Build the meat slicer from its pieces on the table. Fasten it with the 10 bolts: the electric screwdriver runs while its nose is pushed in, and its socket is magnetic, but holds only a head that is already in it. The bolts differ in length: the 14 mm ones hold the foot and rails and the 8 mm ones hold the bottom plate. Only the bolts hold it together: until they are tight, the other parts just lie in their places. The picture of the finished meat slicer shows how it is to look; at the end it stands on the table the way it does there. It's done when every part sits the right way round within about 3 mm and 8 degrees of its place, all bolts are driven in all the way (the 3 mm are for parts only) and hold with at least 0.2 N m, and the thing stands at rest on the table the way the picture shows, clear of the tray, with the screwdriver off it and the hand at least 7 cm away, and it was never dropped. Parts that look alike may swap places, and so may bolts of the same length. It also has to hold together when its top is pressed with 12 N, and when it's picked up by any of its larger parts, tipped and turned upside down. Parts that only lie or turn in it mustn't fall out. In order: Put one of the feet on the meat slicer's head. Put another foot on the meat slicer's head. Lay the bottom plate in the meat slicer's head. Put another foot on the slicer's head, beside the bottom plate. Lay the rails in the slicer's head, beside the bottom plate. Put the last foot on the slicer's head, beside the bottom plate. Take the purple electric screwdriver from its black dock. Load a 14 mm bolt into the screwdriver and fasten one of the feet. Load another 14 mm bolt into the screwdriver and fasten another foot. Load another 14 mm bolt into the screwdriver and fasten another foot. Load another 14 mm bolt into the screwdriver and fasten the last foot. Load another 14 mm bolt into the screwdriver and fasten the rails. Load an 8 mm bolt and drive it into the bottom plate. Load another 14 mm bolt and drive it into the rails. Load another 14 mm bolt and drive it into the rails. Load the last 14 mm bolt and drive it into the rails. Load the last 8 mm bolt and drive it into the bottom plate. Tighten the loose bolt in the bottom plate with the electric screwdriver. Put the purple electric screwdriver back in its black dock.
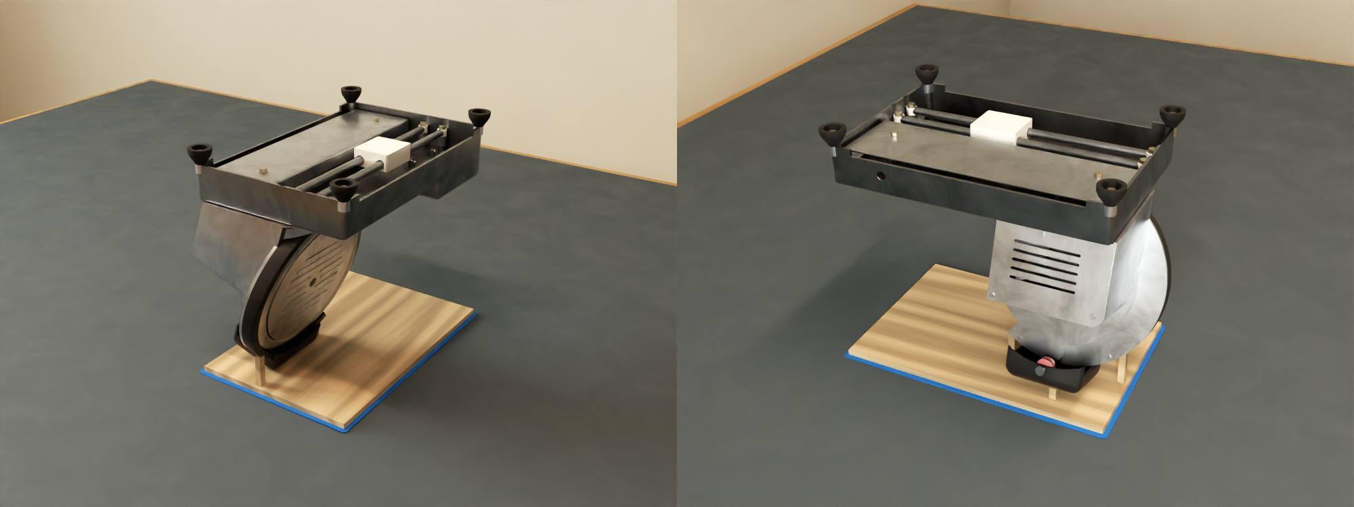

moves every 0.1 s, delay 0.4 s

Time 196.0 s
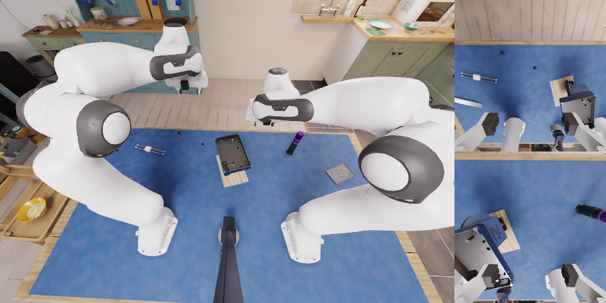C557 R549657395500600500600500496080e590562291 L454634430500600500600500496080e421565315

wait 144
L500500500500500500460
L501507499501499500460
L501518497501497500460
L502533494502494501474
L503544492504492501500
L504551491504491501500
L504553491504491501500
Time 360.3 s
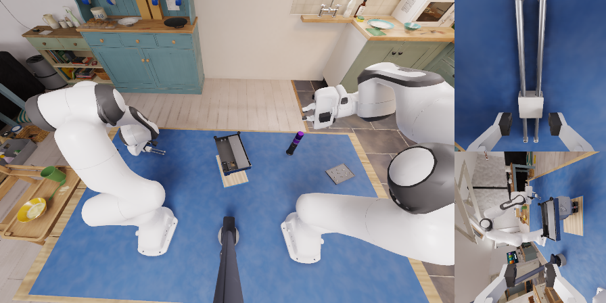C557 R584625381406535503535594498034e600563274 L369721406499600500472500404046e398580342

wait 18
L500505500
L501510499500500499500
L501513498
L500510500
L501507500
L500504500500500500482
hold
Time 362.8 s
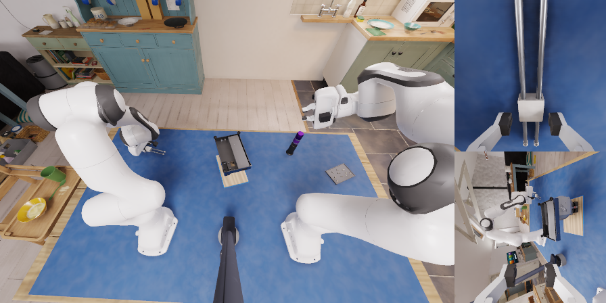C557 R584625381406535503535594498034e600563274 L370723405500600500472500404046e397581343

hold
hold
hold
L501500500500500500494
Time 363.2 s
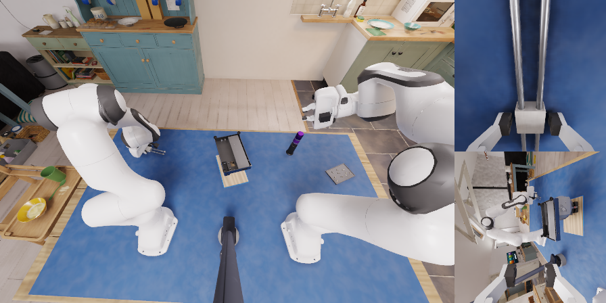C557 R584625381406535503535594498034e600563274 L370726405500600500472500404045e396583345

hold
hold
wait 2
Le489500496
hold
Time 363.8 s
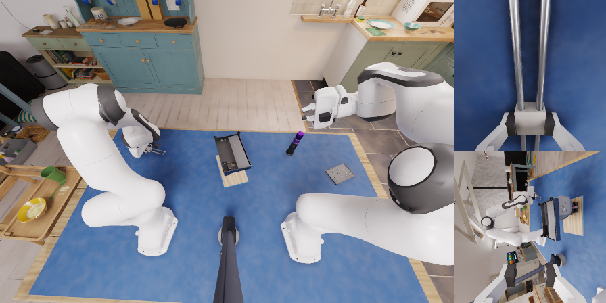C557 R584625381406535503535594498034e600563274 L370726405500600500472500404032e396583345

hold
L500500500
hold
hold
hold
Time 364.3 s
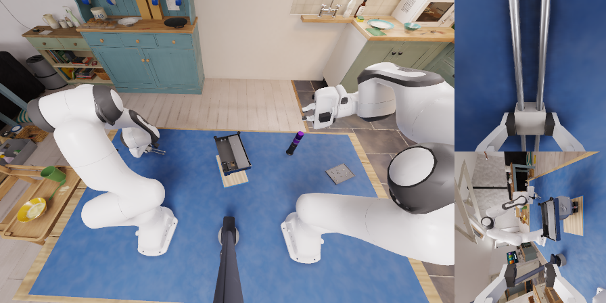C557 R584625381406535503535594498034e600563274 L370726405500600500472500404032e394583344

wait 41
R500500500500500500518 L500499500
R497501500502500500500 L500492500499499500500
R492502500505499501500 L501483500498498499500
R485503500509498502500 L509471499495495496500
R481505500512498502500 L519466496491491493500
R478505500514498502500 L529464495488489491500
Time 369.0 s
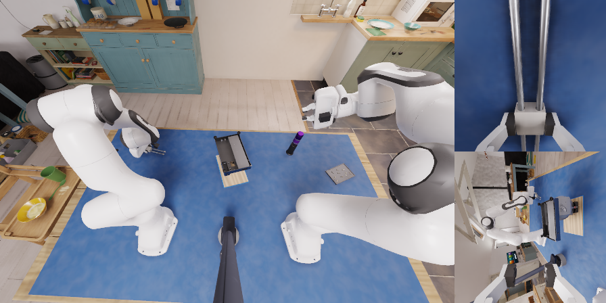C557 R584625381406535503535594498034e600563274 L370726405500600500472500404032e394583344

R476506500514498501500 L535467494487488491500
R477505500515498502500 L539469493487488490500
R477505500515498502500 L540471492487488490500
R477506500514498502500 L541473492487488490500
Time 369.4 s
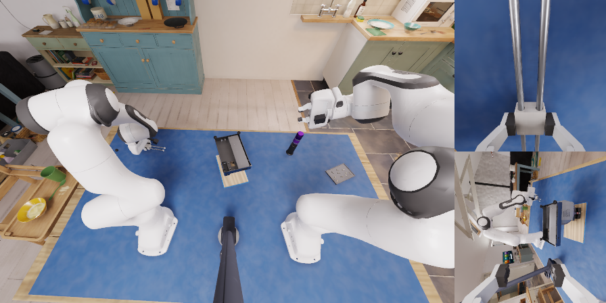C557 R579626381406532505533594510052e600563272 L373716404505600494480495402032e397577337

R476506500514498502500 L542474493487488490500
R477506500514498502500 L543475493487488490500
R476505500515498502500 L543475493487488489500
R477505500515498502500 L543476492487488489500
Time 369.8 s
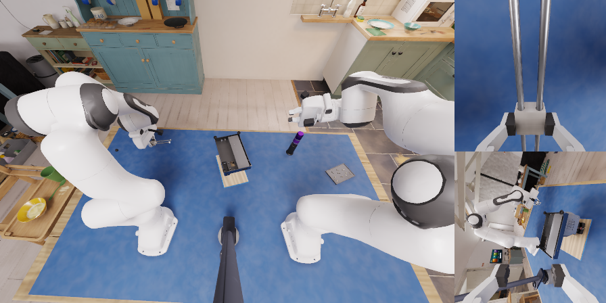C557 R569629382404528508529590531052e600563270 L388703401520595478496479402032e402572330

R477506500514498502500 L544476492487488489500
R477506500514498502500 L544476493487488490500
R476505500514498502500 L543476493487488490500
R477505500514498502500 L543475493487488490500
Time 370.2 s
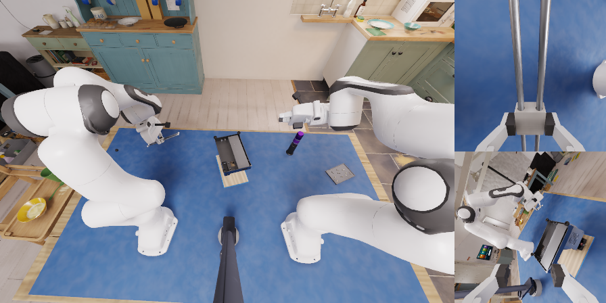C557 R559631382403524510525582551052e600563271 L406693398537587467508461408032e405570326

R477505499514498502500 L543475493487488489500
R477506500514498502500 L543476493487488489500
R477505500515498502500 L544476493487488490500
R476505500515497502500 L544476493487488490500
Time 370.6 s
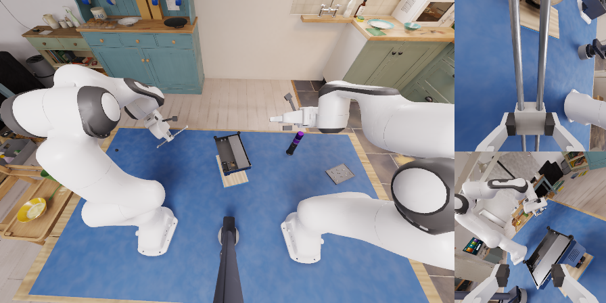C557 R549633382402519511521570568052e600563273 L424683395555574460517444419032e408568324

R476504500514497502500 L543475493488487490500
R477505500514498502500 L542475494488487489500
R477504499514498503500 L543475494487487490500
R477504500514498503500 L543476494487488490500
